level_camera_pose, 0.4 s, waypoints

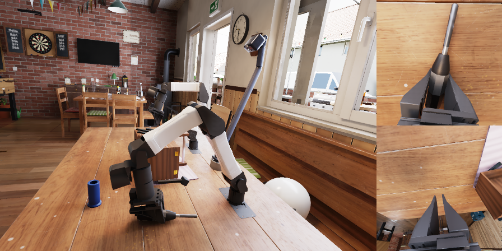R -179 320 1278, -32 94 -12, 36 0 -93, 14. L -53 466 572, 16 99 1, 7 0 -100, 34. Camera 483, 2 24 97, 100 -7 0
R455580569468594488536500407014 L487617393516599501507500400034

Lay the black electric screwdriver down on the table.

R455580569468594487535499406014 L487618393517598501507500400056
